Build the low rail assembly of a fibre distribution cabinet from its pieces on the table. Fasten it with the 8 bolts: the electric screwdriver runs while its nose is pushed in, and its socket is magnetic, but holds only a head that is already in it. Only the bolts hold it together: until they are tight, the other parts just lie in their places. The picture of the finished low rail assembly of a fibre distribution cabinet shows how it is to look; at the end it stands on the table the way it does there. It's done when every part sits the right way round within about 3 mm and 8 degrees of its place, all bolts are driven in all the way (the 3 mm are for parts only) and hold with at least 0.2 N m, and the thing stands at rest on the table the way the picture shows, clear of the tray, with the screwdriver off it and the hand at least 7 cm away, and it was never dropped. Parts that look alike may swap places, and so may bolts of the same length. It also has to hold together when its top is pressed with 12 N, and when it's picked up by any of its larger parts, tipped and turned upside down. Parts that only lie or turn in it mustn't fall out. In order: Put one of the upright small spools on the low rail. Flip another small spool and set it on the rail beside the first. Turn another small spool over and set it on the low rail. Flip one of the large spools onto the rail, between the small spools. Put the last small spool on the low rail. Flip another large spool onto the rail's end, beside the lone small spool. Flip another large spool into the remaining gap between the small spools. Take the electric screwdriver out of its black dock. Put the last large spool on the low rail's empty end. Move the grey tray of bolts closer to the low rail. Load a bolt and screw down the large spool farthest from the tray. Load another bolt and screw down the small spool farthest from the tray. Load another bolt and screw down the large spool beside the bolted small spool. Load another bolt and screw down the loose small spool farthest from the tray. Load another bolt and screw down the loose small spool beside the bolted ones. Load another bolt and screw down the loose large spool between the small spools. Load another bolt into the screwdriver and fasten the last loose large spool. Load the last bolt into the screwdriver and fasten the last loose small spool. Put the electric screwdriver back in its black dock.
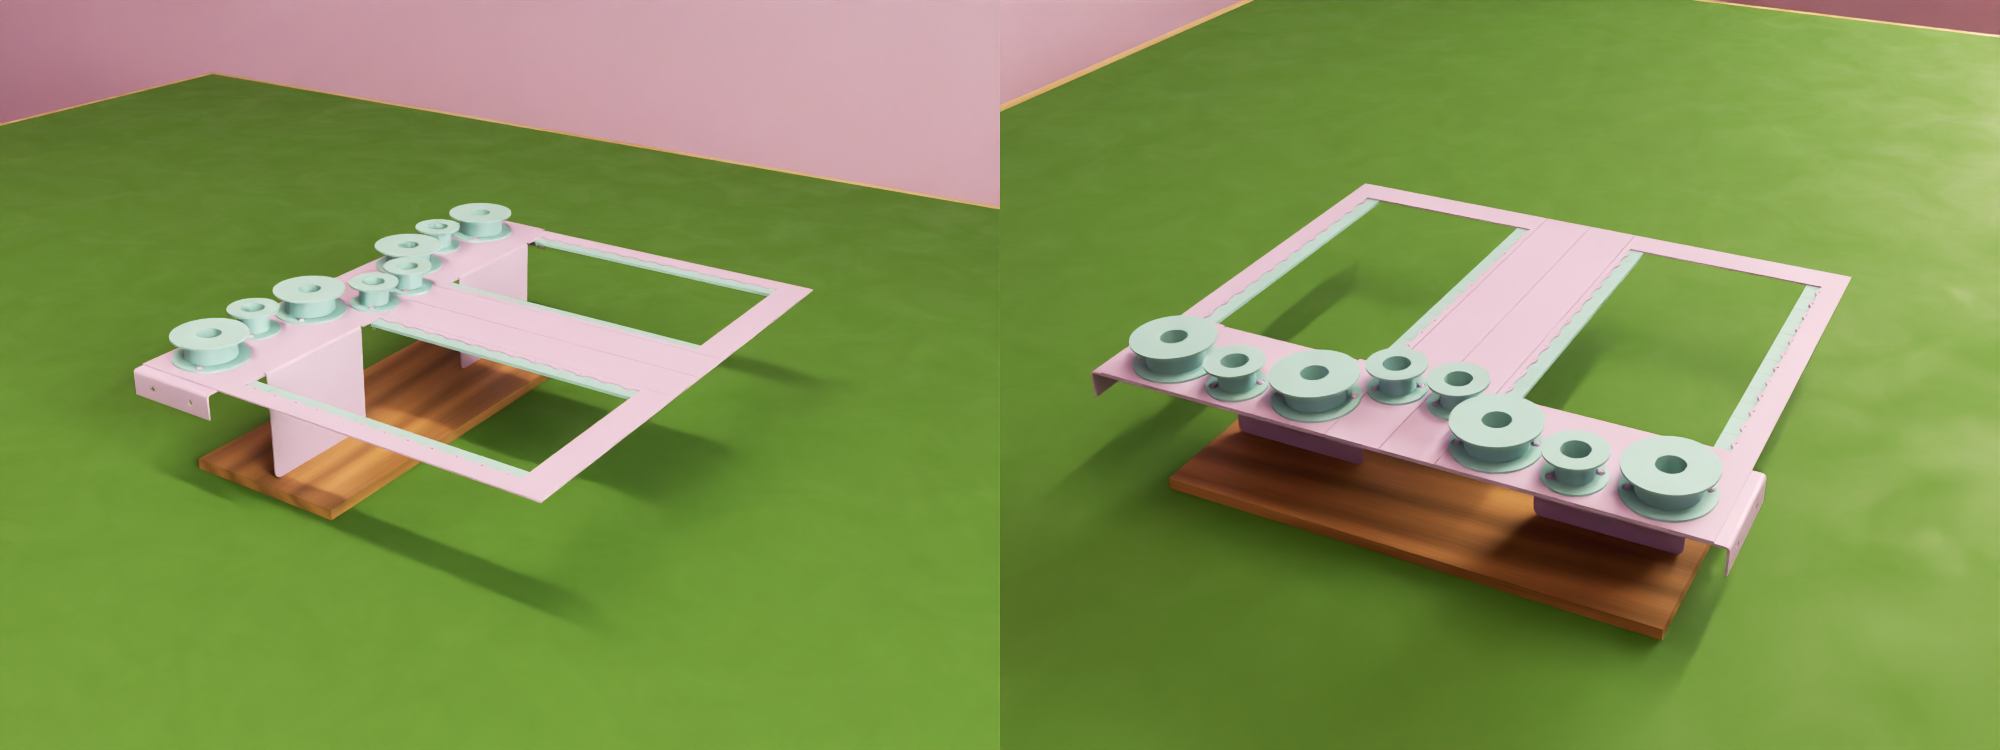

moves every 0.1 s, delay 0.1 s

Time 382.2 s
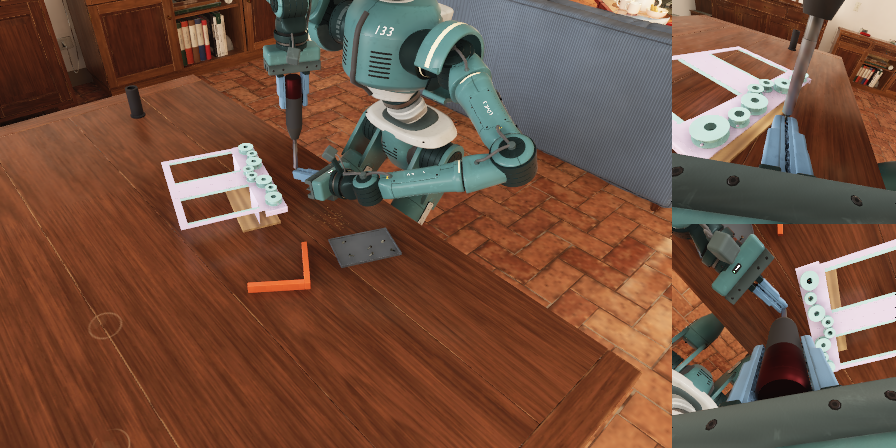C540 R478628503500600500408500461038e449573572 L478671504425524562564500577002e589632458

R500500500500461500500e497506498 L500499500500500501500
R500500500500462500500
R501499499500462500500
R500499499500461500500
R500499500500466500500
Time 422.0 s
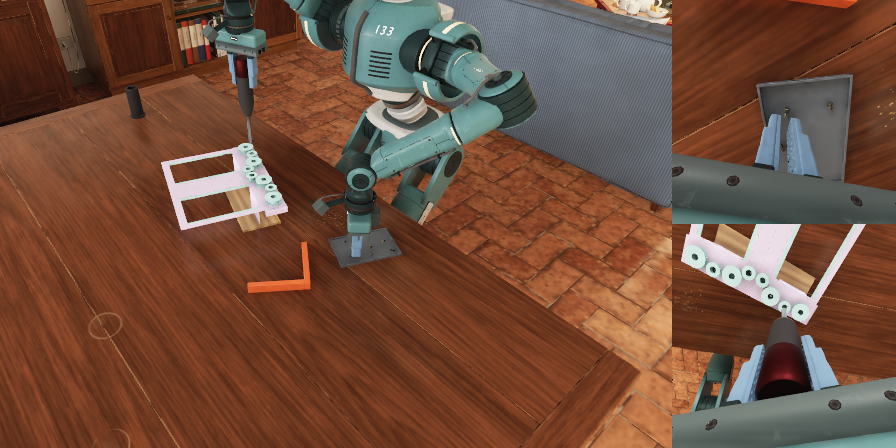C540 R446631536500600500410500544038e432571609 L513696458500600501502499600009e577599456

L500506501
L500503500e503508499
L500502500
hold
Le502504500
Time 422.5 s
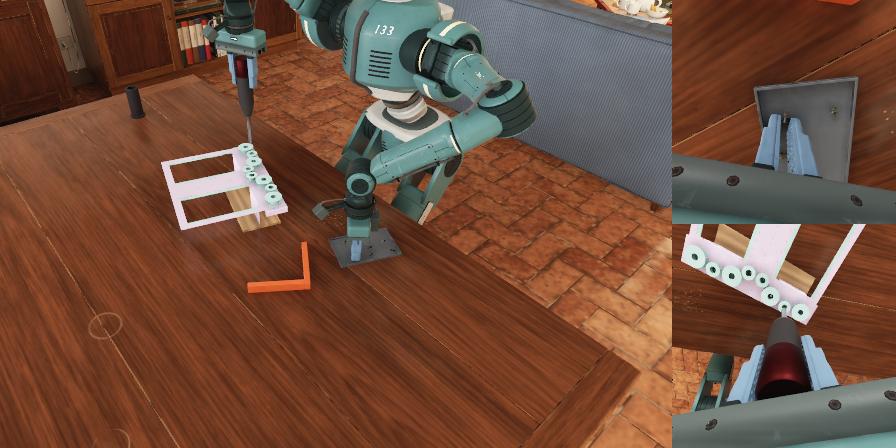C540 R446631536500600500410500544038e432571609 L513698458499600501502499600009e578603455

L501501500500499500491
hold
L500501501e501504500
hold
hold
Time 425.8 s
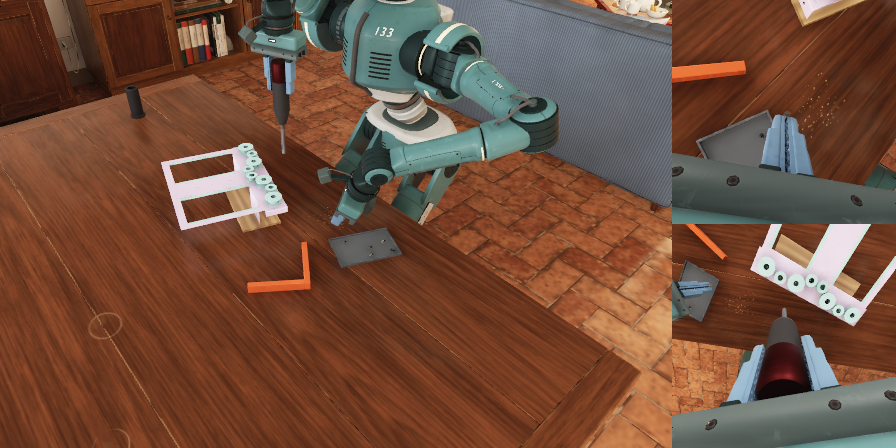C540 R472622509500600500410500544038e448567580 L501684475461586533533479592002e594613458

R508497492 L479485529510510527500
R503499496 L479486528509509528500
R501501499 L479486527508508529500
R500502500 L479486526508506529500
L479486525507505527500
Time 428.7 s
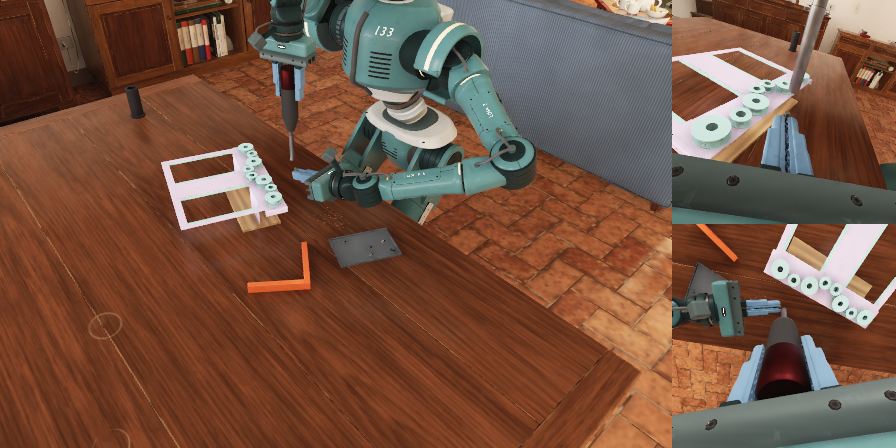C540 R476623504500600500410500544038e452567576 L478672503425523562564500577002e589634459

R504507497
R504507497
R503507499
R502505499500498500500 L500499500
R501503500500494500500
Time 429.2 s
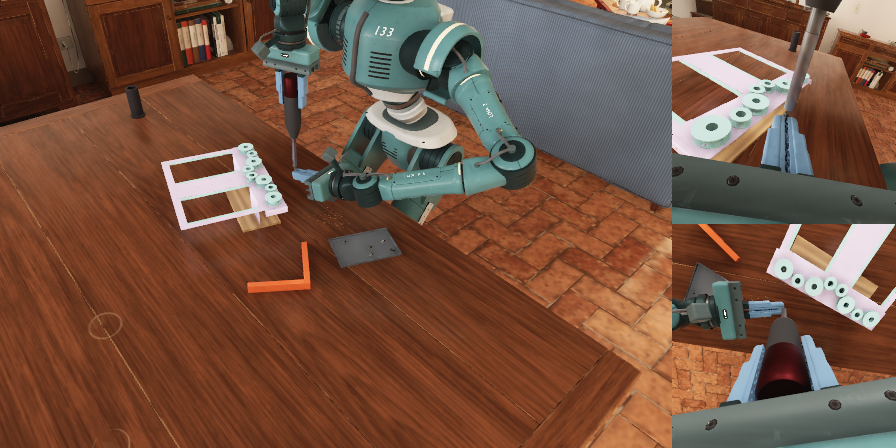C540 R477627503500600500410500544038e452568574 L478672503425523562564500577002e589634459

R500501500500486500500
R500500500500475500500
R500500500500466500500
R500499500500462500500
R500499500500462500500
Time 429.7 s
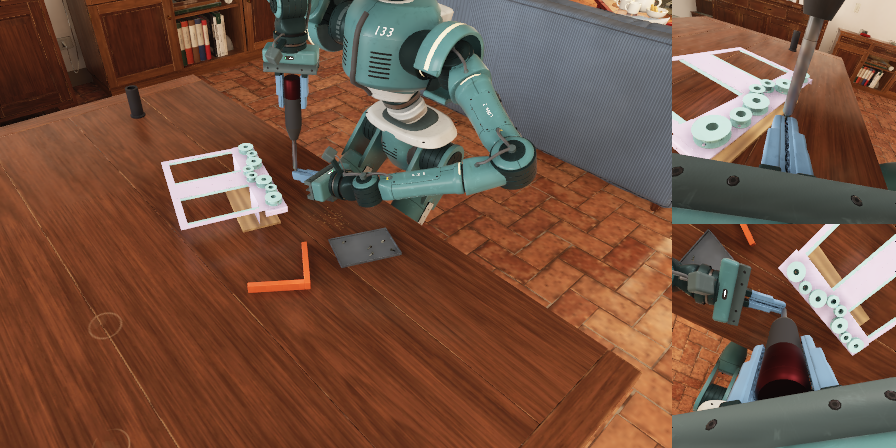C540 R477628503500600500400500504038e450571573 L478672503425523562564500577001e589634459

R500499500500462500500e496507497
R501500500500462500500
R501500500500461500500
R500500499500461500500
R500500499500462499500
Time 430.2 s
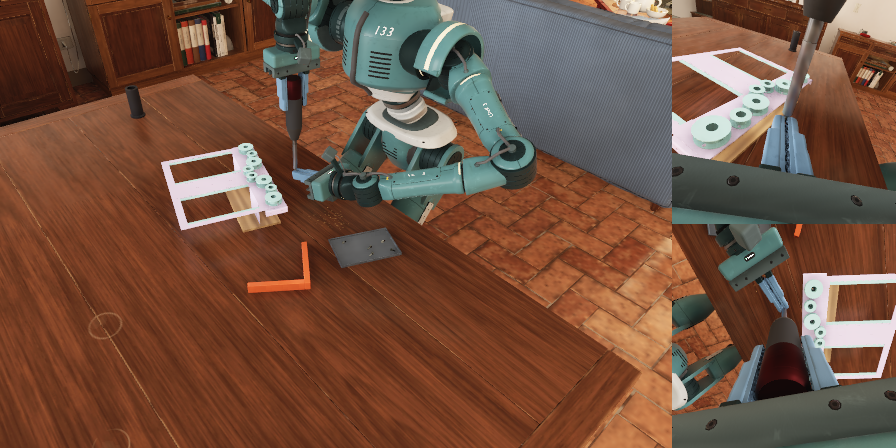C540 R478628503500600500421500438038e447576572 L478671503425523562564500577002e589634459

R500499500500462499500
R501499500500461500500e498505498
R501499500500464499500
R501498500500472499500
R500498500500481499500
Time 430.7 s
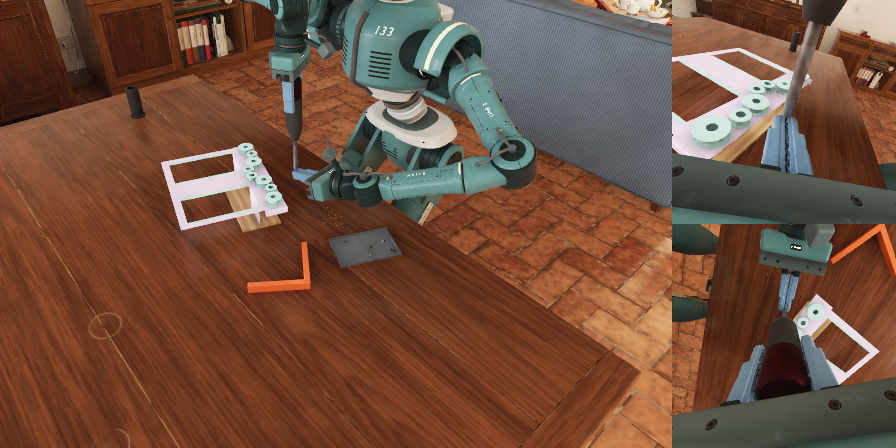C540 R478628503500600500477500403038e446580570 L478671503425523562564500577001e589634459

R500497501500491499500
R500497501
hold
hold
hold
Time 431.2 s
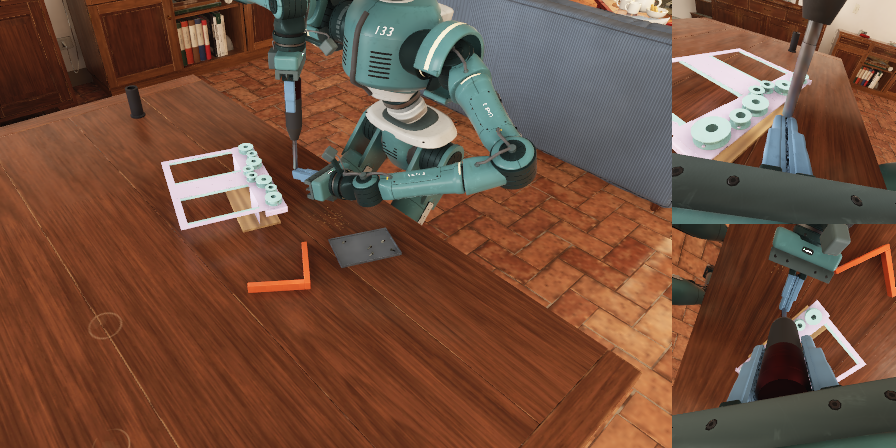C540 R477628503501600500489500401038e445581570 L478671503425523562564500577001e589634459

hold
hold
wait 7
L500501500500500499516
hold
L500500501500500500500
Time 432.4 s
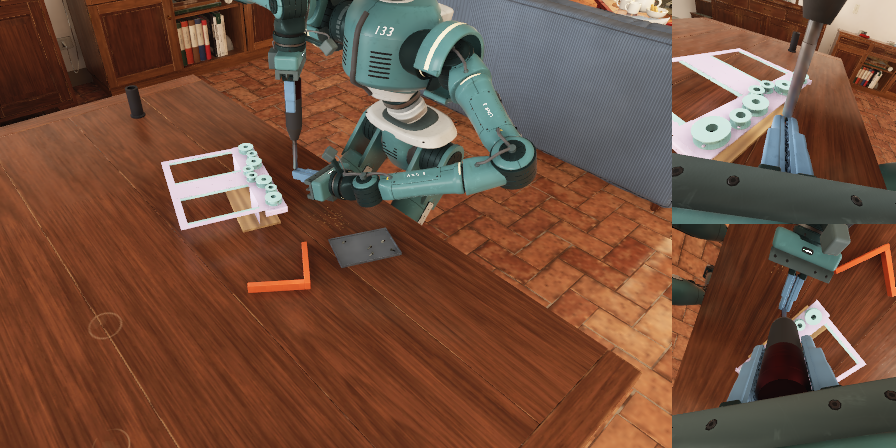C540 R478628503501600500489500401038e445581570 L478672503425523562564500577006e589634459

hold
L501500500
R500496500 L502500498
R499493501500502501500 L503500497
R493493506500513501500 L507500495
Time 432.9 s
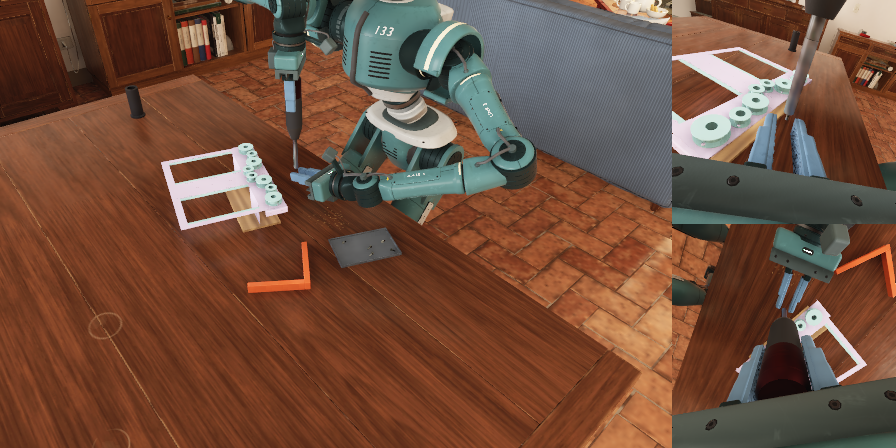C540 R478628503501600500489500401038e445581570 L478672503425523562564500577017e590634459

R486496512500526500500 L510500493
R479499517500539500500 L508500493
R475501520500546500500e486490526 L505500496
R473503522500549500500 L503500498
R473504522500550500500
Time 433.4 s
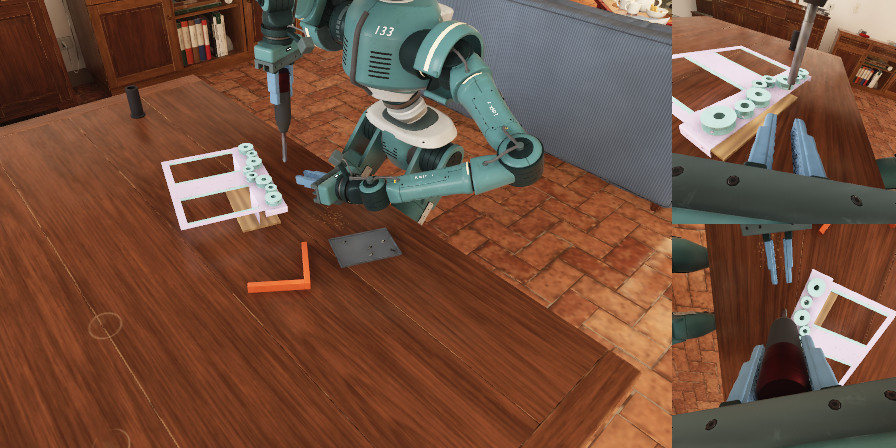C540 R470627509501600500441500420038e440578578 L482672500425523562564500577017e593633460

R473504522500550500500 L500500500
R473504521500550500500e491491527
R475504520500547500500
R478504519500543500500
R481504516501536500500 L496500503499500499500
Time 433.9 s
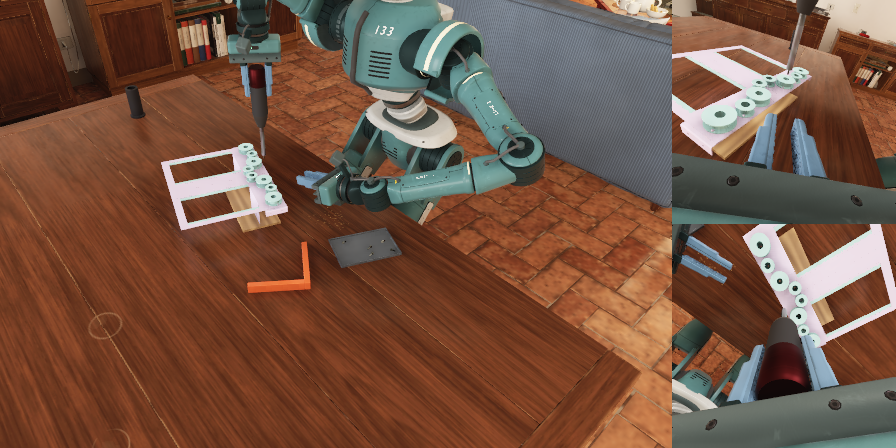C540 R455630521501600499400501497038e435574593 L482672500425523562564500577017e593633460

R484503513501528500500 L491499508498500498500
R490503509500520500500 L482497515496500496500e478491492
R494502506500513500500 L473497522495500493500
R497502503500506501500 L465496529494500491500
R498503501 L460497532492500490500
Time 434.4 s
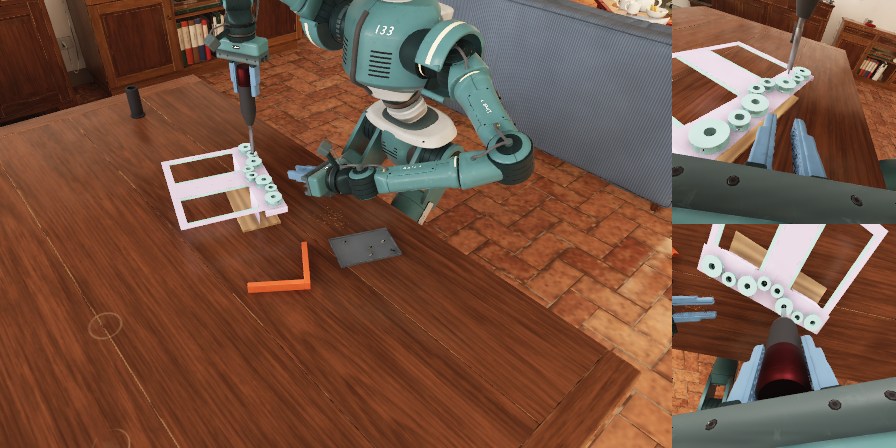C540 R448632527501600500410501543038e432573600 L475671506427531561564500577017e584629457

R500503500 L460497531491500490500
R500503500 L464500526492499491500
R500502500 L477504516495499494500
R500501500 L490508507
hold
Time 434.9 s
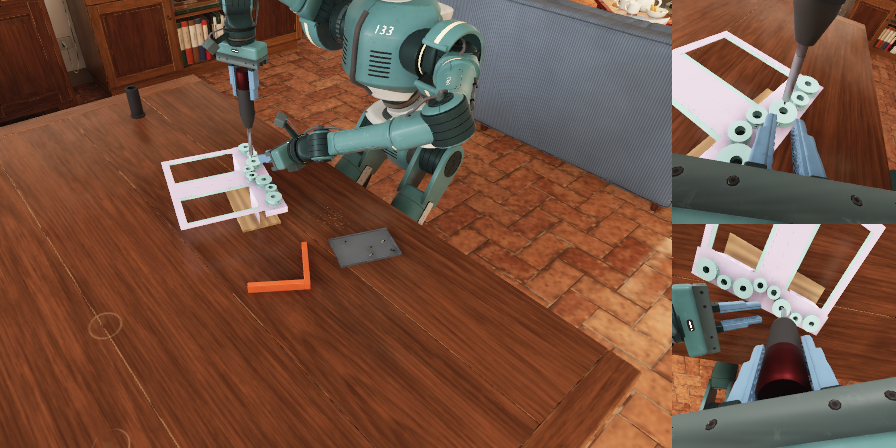C540 R448634527500600500410500544038e432573600 L456671521433549556564500577017e551609457

L501502501500500500500
hold
hold
L500500500
hold
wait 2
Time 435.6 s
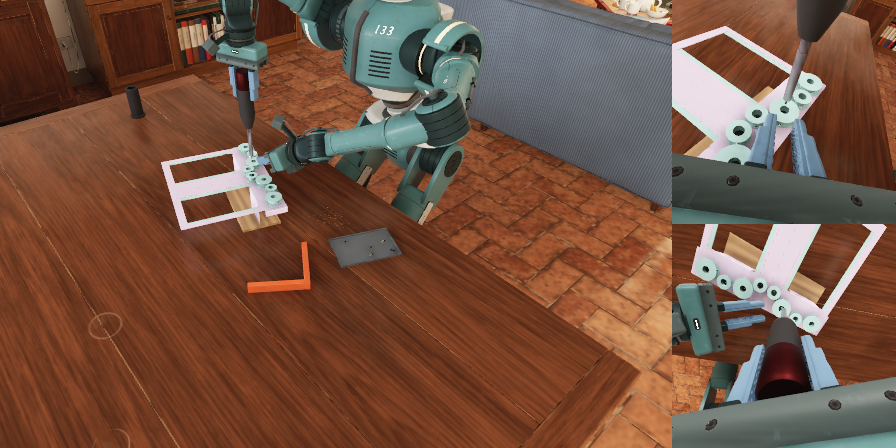C540 R448635527500600500410500544038e432574600 L456673521433550556564500577017e550610457

hold
hold
hold
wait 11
R501499500 L498500502
R502501499 L496501505
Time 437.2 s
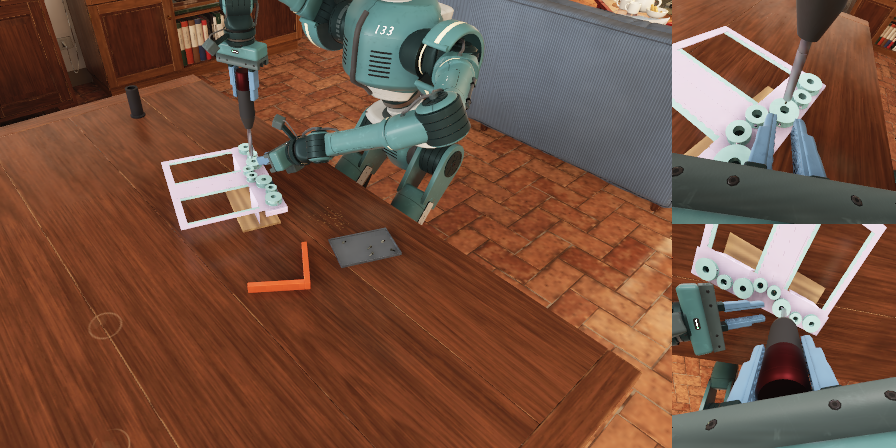C540 R448635527500600500410500544038e432574600 L456673521433550556564500577017e550610457

R502502499 L493503507
R502503499 L490504508
R502504499 L489503509
R502506499 L489502510
R501505500 L490503509
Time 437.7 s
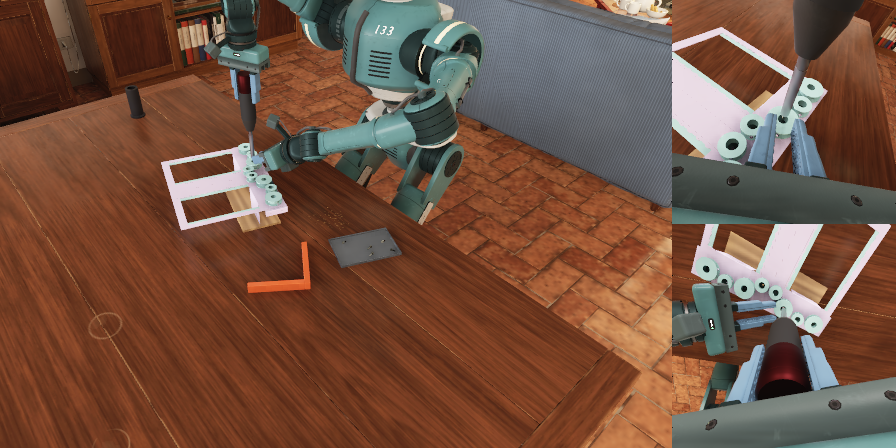C540 R449637527500600500410500544038e432574599 L452674525433550556564499577017e544610459

R501504501 L492504507
R500502500 L495504505
R500502500 L497503502
R500502500 L499503501
R501502500 L500503501
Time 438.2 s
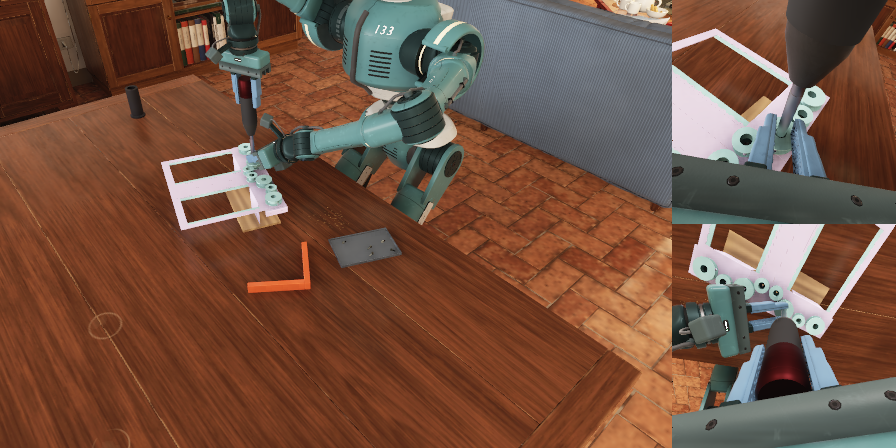C540 R449639526500600500410500544038e431575599 L448676528433550556564499577017e539611461

R500501500
R500501500
hold
hold
hold
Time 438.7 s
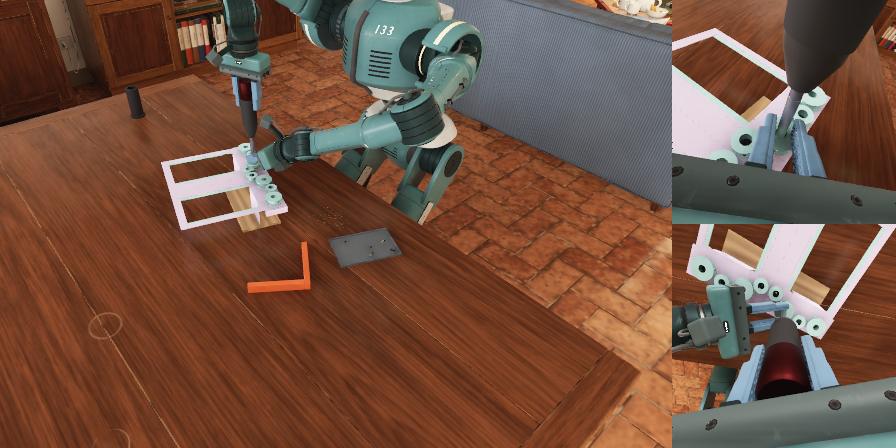C540 R449641527500600500410500544038e431576599 L448676528433549556564500577017e539612461

R501499500500500499500
hold
hold
hold
hold
R500501500
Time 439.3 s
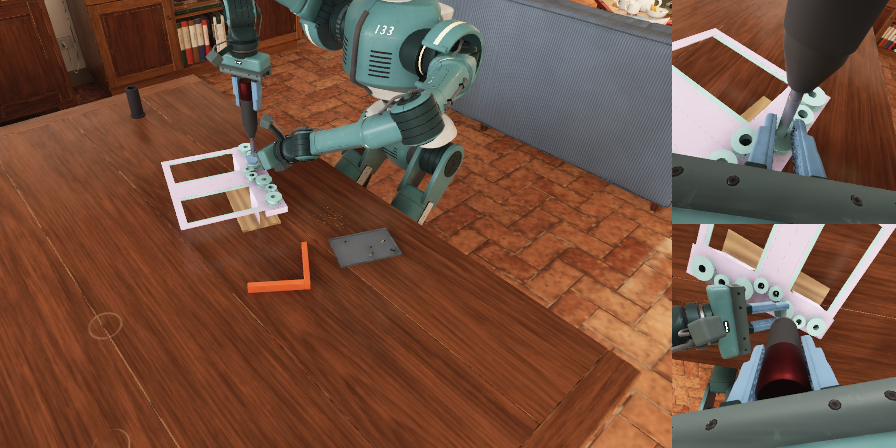C540 R449641527500600500410500544038e431576599 L448676528433549556564500577017e539612461

R500503500
R500504500
hold
R501504500
hold
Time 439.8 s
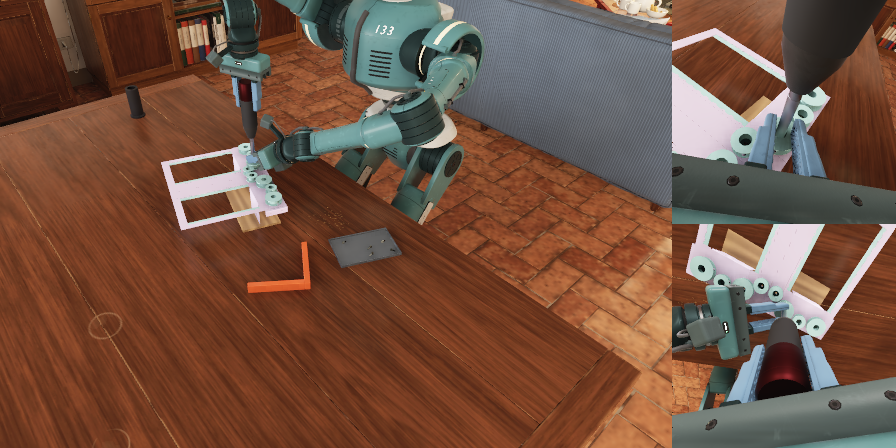C540 R449641527500600500410500544038e431576599 L448676528433549556564500577017e539612461

hold
R500503500
R500504500
hold
hold
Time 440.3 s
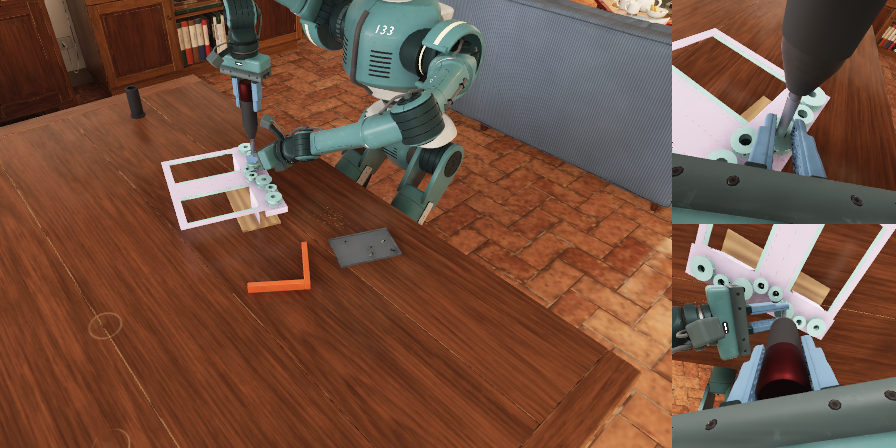C540 R449641526500600500410500544038e431576599 L448676528433549556564500577017e539612461

hold
R501504500
hold
hold
R500504500
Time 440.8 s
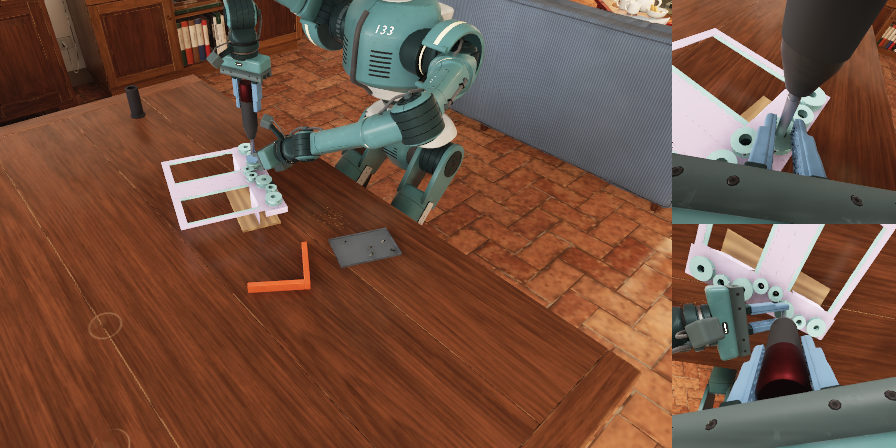C540 R449642526499600500410500544038e431576599 L448676528433549556564500577017e539612461

hold
hold
hold
R500504500
hold
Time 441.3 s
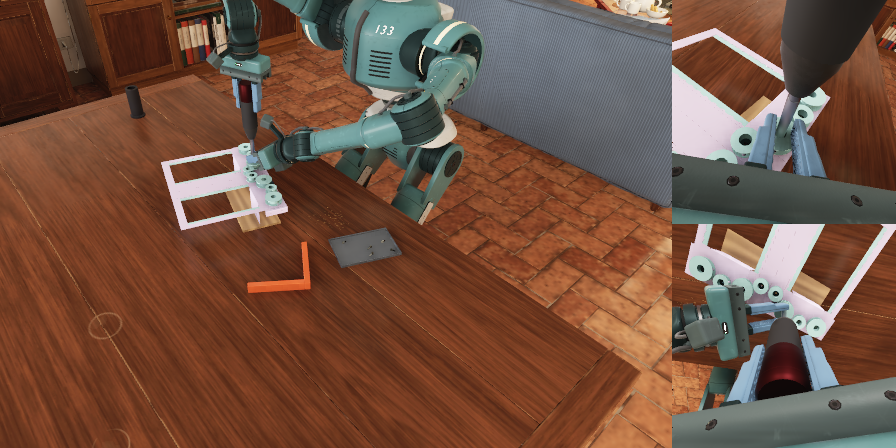C540 R449642526500600500410500544038e431576599 L448676528433549556564500577017e539612461

hold
R501504500
hold
hold
R500504500
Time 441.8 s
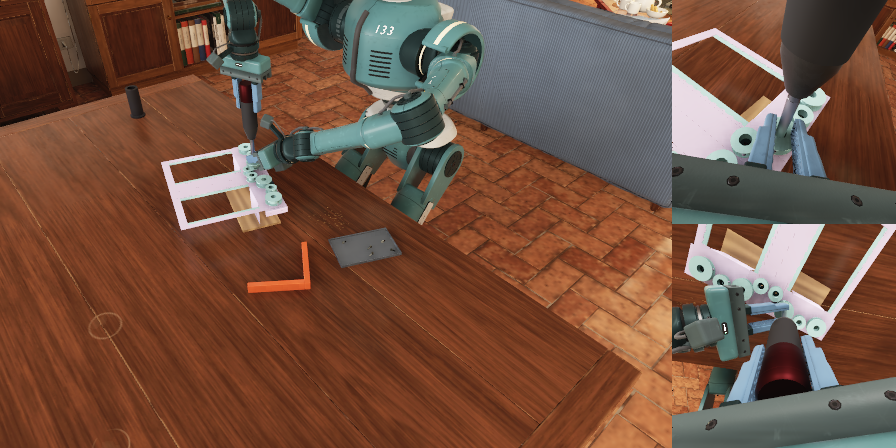C540 R449642526499600500410500544038e431576598 L448676528433549556564500577017e539612461

hold
hold
hold
R500504500
hold
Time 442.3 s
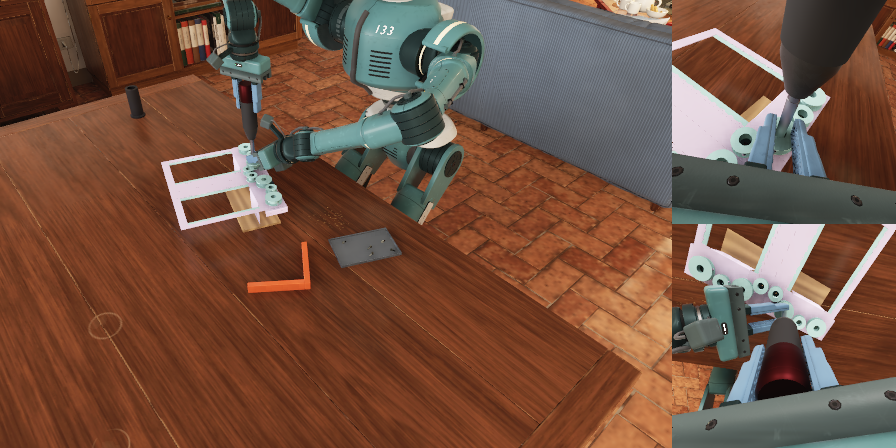C540 R449642526500600500410500544038e431576598 L448676528433549556564500577017e539612461

hold
R501504500
hold
hold
R500504500
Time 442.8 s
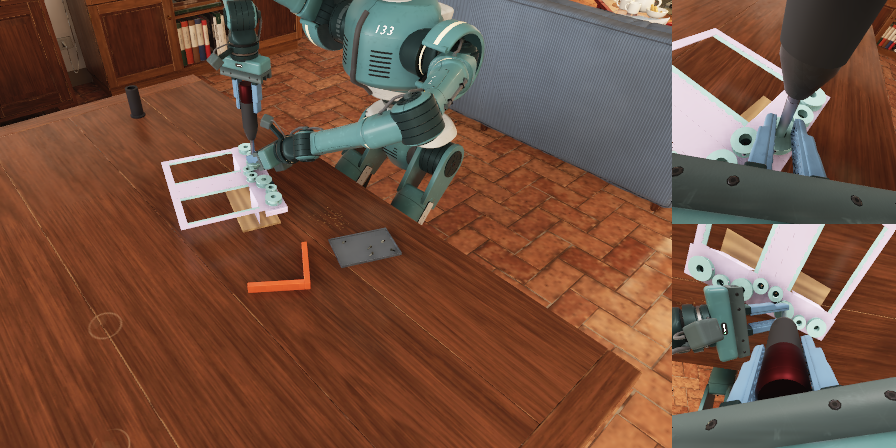C540 R449642526499600500410500544038e431576598 L448676528433549556564500577017e539612461

hold
hold
hold
hold
hold
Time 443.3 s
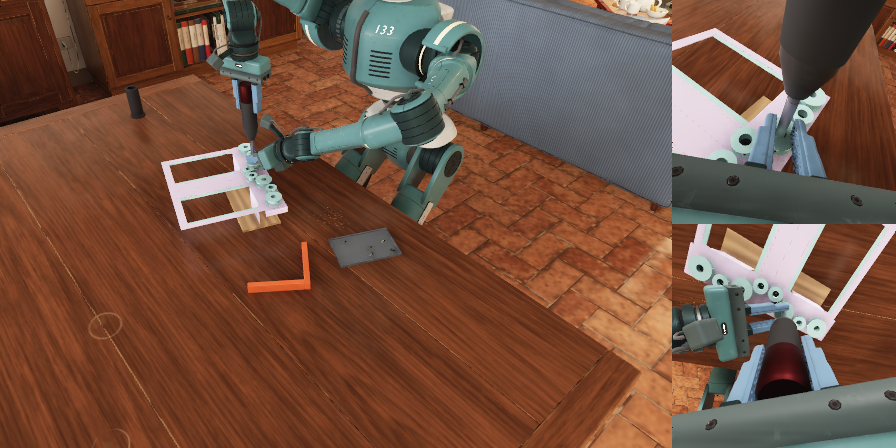C540 R449642527500600500410500544038e431577598 L448676528433549556564500577017e539612461

hold
Re474565495
hold
R498505501
hold
